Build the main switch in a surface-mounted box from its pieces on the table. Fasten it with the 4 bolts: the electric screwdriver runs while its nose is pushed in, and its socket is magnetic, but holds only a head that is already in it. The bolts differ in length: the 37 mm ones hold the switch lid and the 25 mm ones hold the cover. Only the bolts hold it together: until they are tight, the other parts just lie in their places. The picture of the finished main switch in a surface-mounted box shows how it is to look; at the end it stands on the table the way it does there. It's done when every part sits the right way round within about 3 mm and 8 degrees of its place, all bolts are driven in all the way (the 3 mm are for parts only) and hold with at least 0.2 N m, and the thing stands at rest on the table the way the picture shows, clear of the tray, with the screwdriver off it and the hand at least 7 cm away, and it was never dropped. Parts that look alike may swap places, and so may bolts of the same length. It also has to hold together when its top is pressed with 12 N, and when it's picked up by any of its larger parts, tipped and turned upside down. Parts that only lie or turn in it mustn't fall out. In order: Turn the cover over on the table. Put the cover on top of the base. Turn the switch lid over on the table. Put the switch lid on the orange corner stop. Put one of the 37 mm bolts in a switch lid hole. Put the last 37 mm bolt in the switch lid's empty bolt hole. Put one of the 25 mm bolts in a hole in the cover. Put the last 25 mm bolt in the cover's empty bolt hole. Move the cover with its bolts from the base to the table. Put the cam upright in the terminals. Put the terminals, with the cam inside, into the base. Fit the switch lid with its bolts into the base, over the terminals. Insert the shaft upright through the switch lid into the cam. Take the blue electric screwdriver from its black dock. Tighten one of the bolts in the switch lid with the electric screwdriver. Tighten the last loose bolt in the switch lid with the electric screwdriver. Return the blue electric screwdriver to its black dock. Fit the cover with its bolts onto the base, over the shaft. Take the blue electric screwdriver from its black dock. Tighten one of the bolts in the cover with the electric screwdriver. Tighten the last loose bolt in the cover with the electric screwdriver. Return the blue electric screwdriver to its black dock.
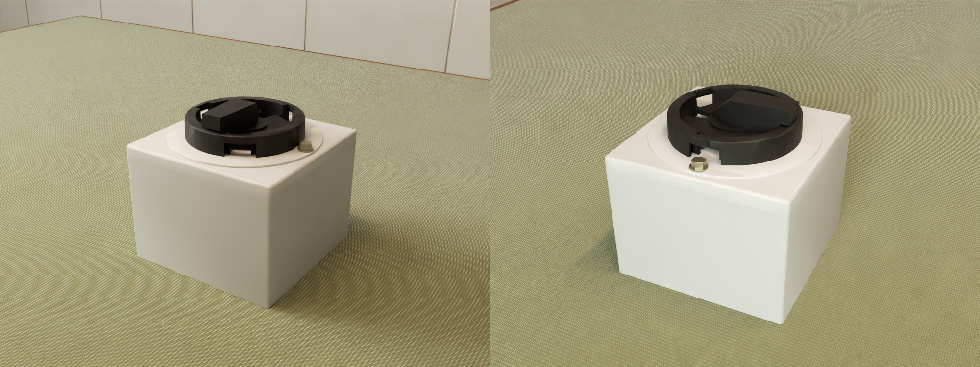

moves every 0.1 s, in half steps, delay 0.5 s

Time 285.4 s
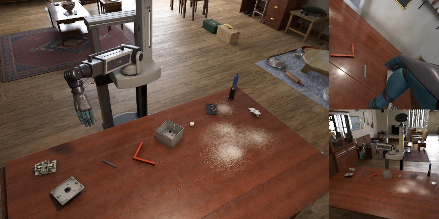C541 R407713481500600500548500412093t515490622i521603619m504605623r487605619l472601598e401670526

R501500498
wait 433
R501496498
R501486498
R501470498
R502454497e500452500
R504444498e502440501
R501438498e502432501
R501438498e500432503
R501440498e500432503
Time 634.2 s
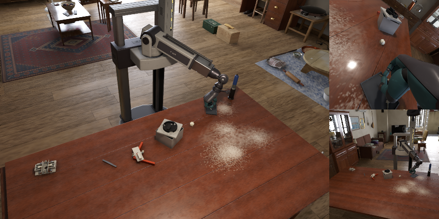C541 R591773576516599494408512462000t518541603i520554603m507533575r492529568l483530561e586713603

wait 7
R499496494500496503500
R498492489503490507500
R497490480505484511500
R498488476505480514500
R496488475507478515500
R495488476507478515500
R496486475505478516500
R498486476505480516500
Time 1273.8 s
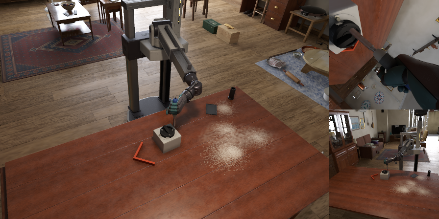C541 R505714501402514486516517403000t535565601i519534578m505529574r491526568l480528565e542695557

R478498476499474502500
R486498485499484502500
hold
hold
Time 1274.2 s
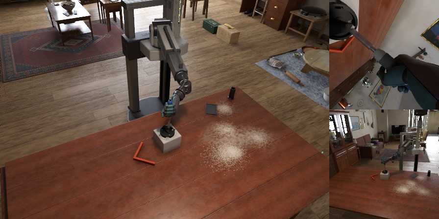C541 R498713492409512461540518410000t535565601i519534578m505529574r491526568l480528565e528695559

Rt499503498
Rr501500500
R500500500
Rt499503498
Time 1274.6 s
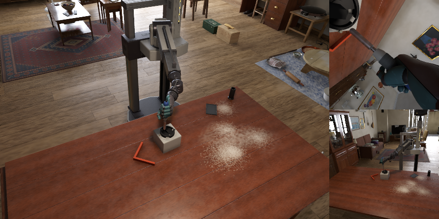C541 R496712488414510451550518416000t535565603i519534578m505529574r491526568l480528565e521695560

hold
hold
Rt499502498r499500500
hold
Rt498502498
Rr500500499
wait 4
Rt499502499
hold
Rl502501487
hold
R498500499501500498500
R489502492
R479506488502500497500
R475516484
R475522487504498498500
R484522491
R495518496501500498500
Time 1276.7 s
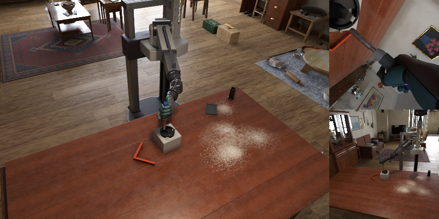C541 R495713487414510451550518416000t535565601i519534578m505529574r492526568l480528565e520696559

R501510498t499502500
hold
hold
Rl502502488
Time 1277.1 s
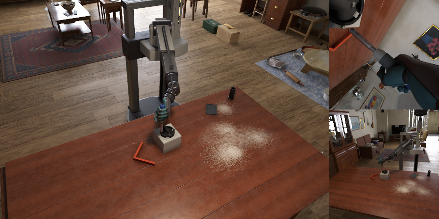C541 R490717485414512450551519416000t535565601i519534578m505529574r492526568l480528565e516698556

hold
Rt499503498
hold
Rr499500500l501501487
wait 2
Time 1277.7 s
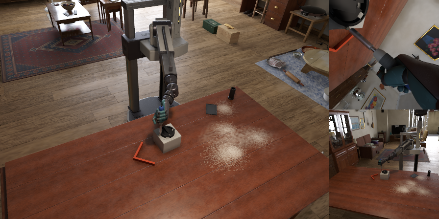C541 R490718484414512450551519416000t535565602i519534578m505529574r492526568l480528565e516699556

hold
Rt499503498
Rr500500499l502501487
hold
Rr501500499
Rt499502498
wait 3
Rl502501487
hold
hold
R500500500
R500502500
R498506499r499499500
R497508498t499502499l502501486
R496510495
R498508496500500500500
R500506500
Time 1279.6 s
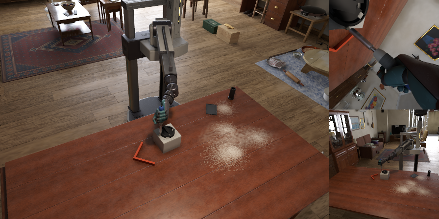C541 R490719485414512450551519416000t535566601i519534578m505529574r492526568l480528565e516700556

R500504500r500500499
hold
Rt499502500
Rr500501499
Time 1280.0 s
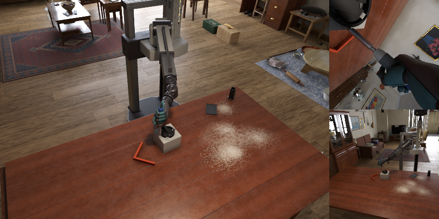C541 R489720484414512450551519416000t535566601i519534578m505529574r491525569l480528565e515701556

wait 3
R502502501
Rt498502498
R500504500r501500500
R501504498
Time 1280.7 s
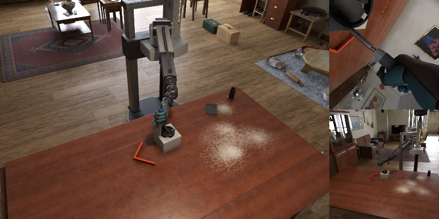C541 R489721484414512450551519416000t535565602i519534578m505529574r491526568l480528565e515702556

R501506498
R501508498
R500508500
R500508500r499500500
R501510498t499502499
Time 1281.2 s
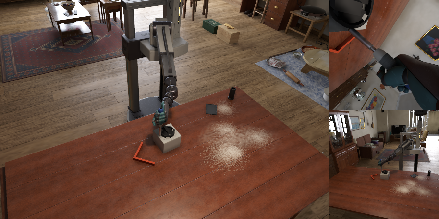C541 R489721484414512450551518416000t535565602i519534578m505529574r492526568l480528565e515702556

R501506498r499499500
hold
hold
Rr500500499
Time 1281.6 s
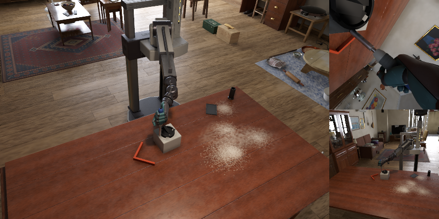C541 R489723484414512450551518416000t535565602i519534578m505529574r492526568l480528565e515703556

hold
hold
Rt499503499
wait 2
R501508498r501500499
R501514498
R501514498
R500514497
R500514497r500501499l503502487
R500516497t499502498
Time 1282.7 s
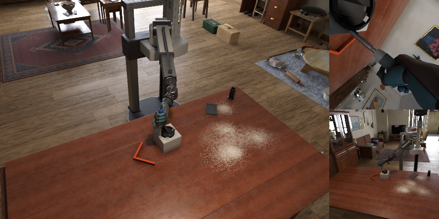C541 R489723484414513450551518416000t535565602i519534578m505529574r491526568l480528565e515703556

R500518497
R500518497
R500518497
R500518497
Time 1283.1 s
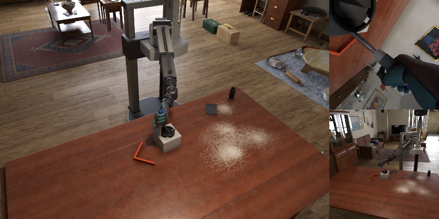C541 R489724484414513450551518416000t535565602i519534578m505529574r492526568l479528565e515704555

Rr499499499
R498518499
R498518499
hold
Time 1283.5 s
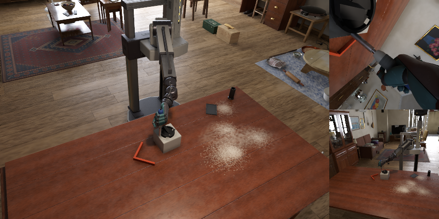C541 R489725484415515450552518416000t535565601i519534578m505529574r492527568l479528565e515704555

R498518496
Rr501500499
R498518499
R498518499
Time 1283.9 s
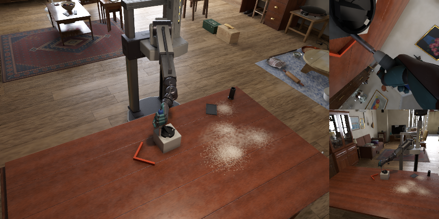C541 R489725484415516450552518416000t535565601i519534578m505529574r491526568l479528565e515704555

hold
R497520498t499502499l504502486
hold
hold
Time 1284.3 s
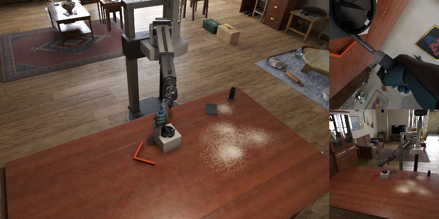C541 R489725484415516450552518417000t535565601i519534578m505529574r491526568l479528565e515704555

R500518497
hold
R498518499
R497520498
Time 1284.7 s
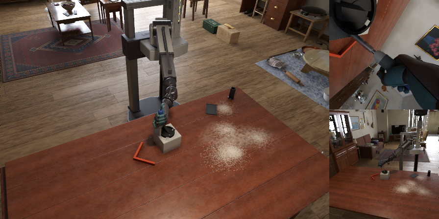C541 R489726484415516450552518417000t535565601i519534578m505529574r492526568l479528565e515705555

hold
hold
hold
hold
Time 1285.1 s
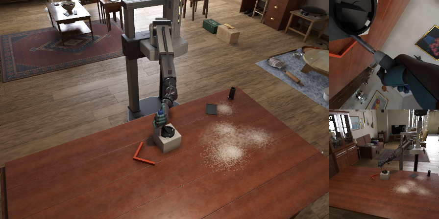C541 R490726484415516450552518417000t535565601i519534578m505529574r492526568l479528565e515705555

R498518499
Rt499502500
hold
hold
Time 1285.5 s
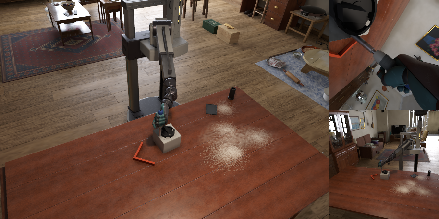C541 R489726484415516450552518417000t535565601i519534578m505529574r492526568l479528565e515705555

hold
Rt499502498
R498512496
R498506496l504501485
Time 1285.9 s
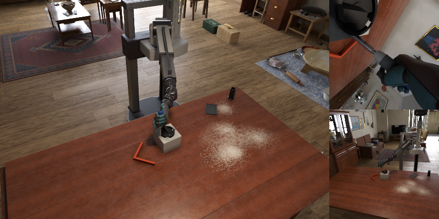C541 R489726484415516450552518417000t535565602i519534578m505529574r492526568l479528565e515705555

R498500499
R498494499
R500492500r499501499
hold
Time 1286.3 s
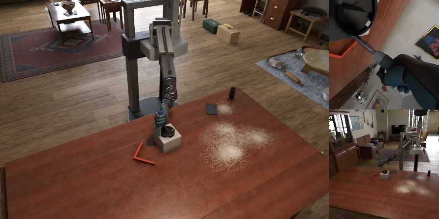C541 R489726484415516450552518417000t535565602i519534578m505529574r492526568l479528565e515705555

hold
hold
Rr500500499l503501486
hold
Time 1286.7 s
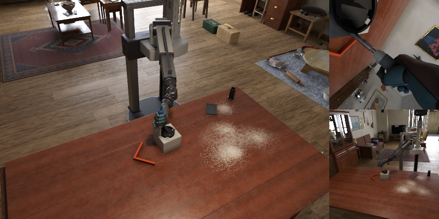C541 R489724484414514450551518416000t535565602i519534578m505529574r492526568l479528565e515704556

hold
R498500499
Rr500499499
R500498497l502501486
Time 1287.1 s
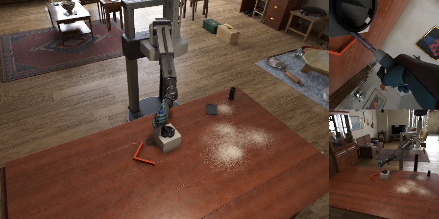C541 R489724484414512450551519416000t535565602i519534578m505529574r491527568l480528565e515704556

R501496498
R500494500r501500500
R500492500
R500492500
R500492500
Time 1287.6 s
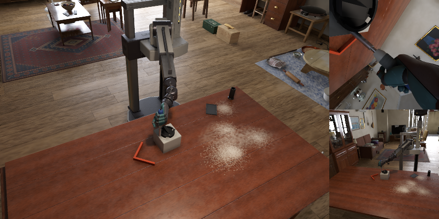C541 R489724484414512450551519416000t535565602i519534578m505529574r491526568l480528565e515704556

R500492500l502502486
Rr499500499
R501496498
Rl502502486
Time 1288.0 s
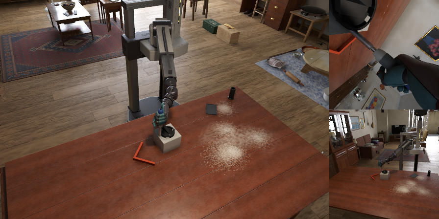C541 R489723484414512450551519416000t535565602i519534578m505529574r492526568l480528565e515704556

hold
R500500500
hold
Rt498501499
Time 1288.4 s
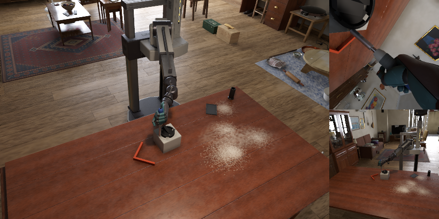C541 R489722484414512450551519416000t535565602i519534578m505529574r492526568l480528565e515703556

hold
Rl502502487
hold
hold
Rt499502500
hold
hold
Rt499502499
hold
hold
Rt499502498r501500500
hold
hold
Rt499502499
Rr499500500
hold
hold
hold
Rr500500499
hold
hold
hold
Rr500499499
hold
hold
Rr500500499
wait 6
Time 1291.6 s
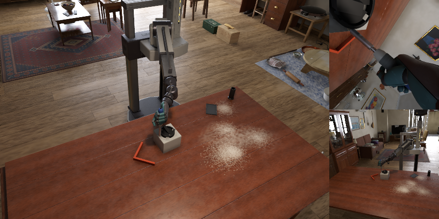C541 R489722484414512450551519416000t535566602i519534578m505529574r492526568l480528565e515703556

Rt499503499
hold
hold
Rr500501500
hold
Rt499502498
hold
hold
hold
hold
Rr499499499
hold
hold
Rr500500499
Rt499501499
hold
Rt499501500
hold
hold
hold
Rt499502499r501500499
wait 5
Rt499503499r499500499
hold
Rl501501487
R500496500
R500486500t498502498
R505474504
R526470522501500498500l502502487
R550474541
R567484558503502500500
R577492568
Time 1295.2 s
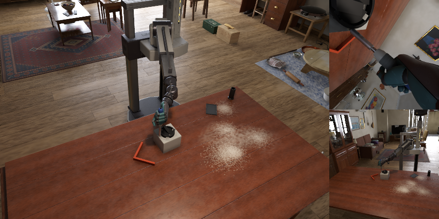C541 R489721484414511450551519416000t535565602i519534578m505529574r491526568l480528565e515702556

R582498571504500498500t499502499
R582500571504500498500r501500500
R582500571
R580500573503500500500l502502487
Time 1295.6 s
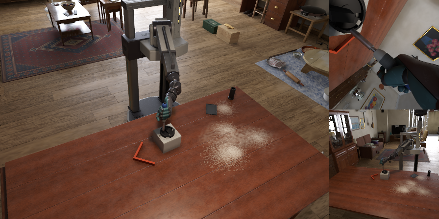C541 R500716494414512451551519416000t535566601i519534578m505529574r491526568l480528565e523697563

R579500572
R580502570503500500500r499500500
R580502570503498500500
R580502570503498500500
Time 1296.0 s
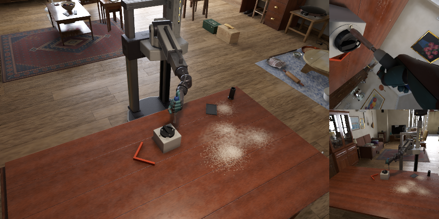C541 R515716507414513450551520417000t535566602i519534578m505529574r492526568l480528565e536696578

R578502569503498500500
R582502571503498500500
R582502571503496500500t499501499
R580502573502496501500r500500499
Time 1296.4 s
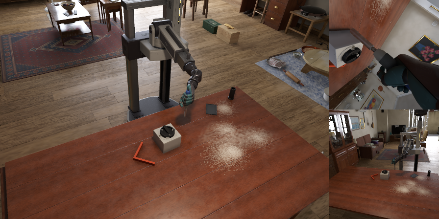C541 R532716523415513449552522418000t535566602i519534578m505529574r492526569l480528565e549696592

R579502572502496501500
R582500571500496500500
R581500569500496500500
R580502570500496500500r500499499
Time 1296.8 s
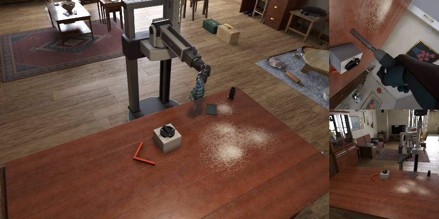C541 R551716540416513447555523420000t535565602i519534578m505529574r491526569l480528565e561695606

R580502570500496500500l502501486
R582500571500496500500
R580500570500496500500
R580500570500496500500t499502500
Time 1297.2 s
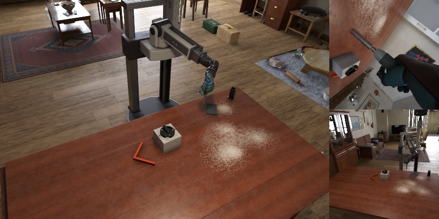C541 R566716554418512444557523421000t535565601i519534578m505529574r492526568l480528565e573696620

R580500570500496500500r500500499
R580500570500496500500
R580500570498498499500l502501487
R580500570498498499500r500501500
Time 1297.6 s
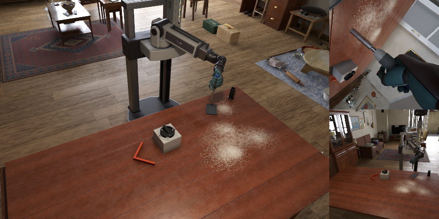C541 R585716571420511441560523423000t535565601i519534578m505529574r492525568l480528565e586696633

R580502570498498499500
R580502570498498499500t499502498
R581500569498498499500
R578502566498500499500
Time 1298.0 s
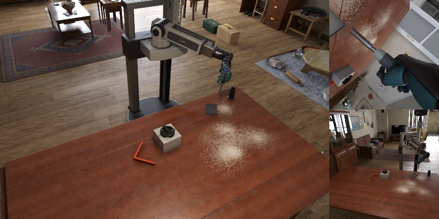C541 R600716585422510438562522425000t535565602i519534578m505529574r492526568l480528565e599697646

R565512557498500499500
R550524544498500499500
R528530520
R509530504
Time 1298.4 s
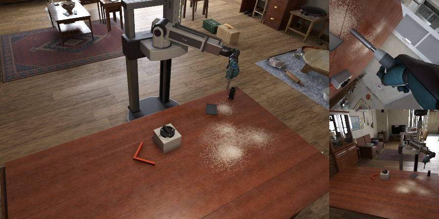C541 R618717602423508436564520426000t535565602i519534578m505529574r492526568l480528565e613699658

R500518497
hold
Rr500499499
hold
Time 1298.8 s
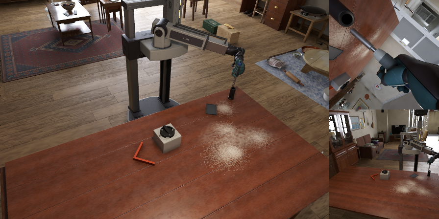C541 R627721610423507436564519425000t535565601i519534578m505529574r492526568l480528565e624703666

hold
Rr499500499
hold
hold
Rt499502500
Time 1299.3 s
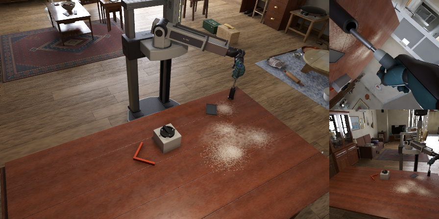C541 R627723610423507436564519425000t535565603i519534578m505529574r491526568l480528565e624705666

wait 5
Rt498502498r501500500
R498500496
R498506496502500497500
R497514498505500494500l502502488
R497524498505500494500r500501500
R498532499504500495500
R500540497
R500542497r499500499
R498544496l501501487
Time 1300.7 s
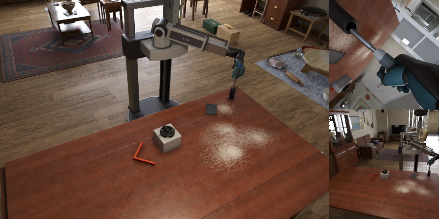C541 R627725610423510437564519426000t535565602i519534578m505529574r492526568l480528565e624706666

R498544499
R498542499
R498542499
R498534499
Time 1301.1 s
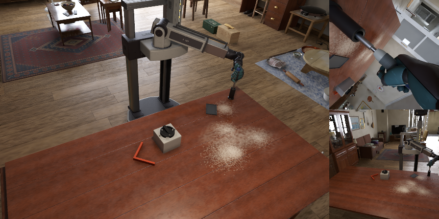C541 R627733610424511437564519426000t535565602i519534578m505529574r492527569l480528565e624712666

R498526499r500499499
R500512497t499501499
hold
hold
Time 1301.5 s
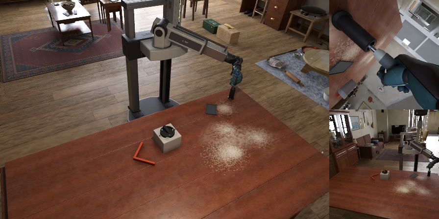C541 R627742610423511437564519426000t535565602i519534578m505529574r491526568l480528565e624720666

Rl502501487
hold
hold
R498500499
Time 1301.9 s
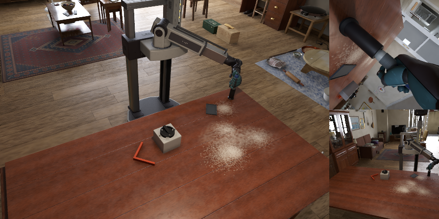C541 R627746610424512437564519426000t535565601i519534578m505529574r491526568l480528565e624723666

R500502497t499502500
R500504497
R500506497
Rr500501500
R497504498
R498506496
R500500497t499502498
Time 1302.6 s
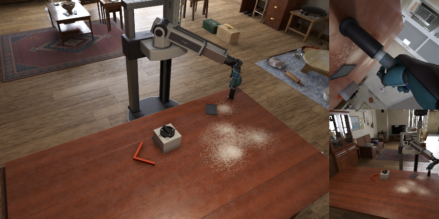C541 R627746610423512437564519426000t535565602i519534578m505529574r491526568l480528565e624723666

hold
hold
Rr500499499
hold
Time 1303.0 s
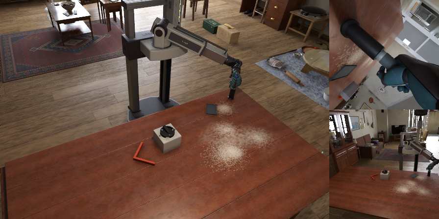C541 R627747610424513437564518426000t535565602i519534578m505529574r492527569l480528565e624723666

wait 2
Rt499500501r500501500l501501499
Rt499497503i501500503m500500502r500500501
Rt499481513i502511528m500505516r500500507l501501502
Rt495458520i503536543m499530541r498509532l500503514
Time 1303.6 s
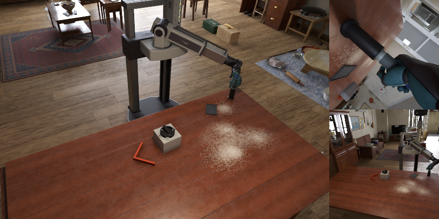C541 R627747610424512437564519426000t535565601i519534578m505529574r492526568l480528565e624723666

Rt484441518i504562538m499561546r495546551l494528535
Rt482446510i502556518m499567532r496568544l490558534
Rt485461500i499538500m499542511r498567521l493563518
Ri498517496m500523499r500542501l496544500
Rt497491498m500511499r500519496l500522493
